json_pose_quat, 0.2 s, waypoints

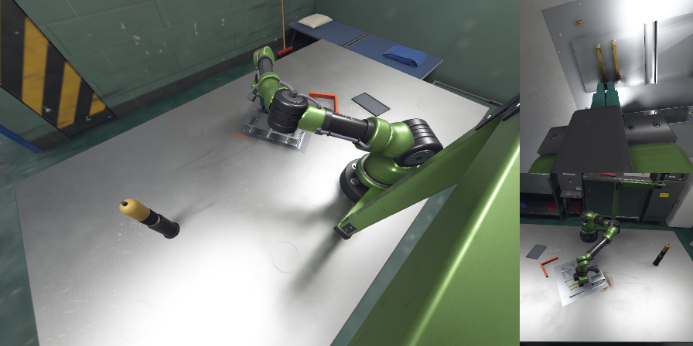R 511 0 27, 11 -16 -98, -90 -44 -3, 6. Camera 31 455 531, 39 -35 -85, -66 -75 0
{"arm": {"position": [0.511, 0.000, 0.027], "rotation": [0.038, 0.845, -0.526, 0.088], "gripper": 0.006}}

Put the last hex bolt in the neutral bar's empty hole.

{"arm": {"position": [0.511, 0.000, 0.024], "gripper": 0.003}}
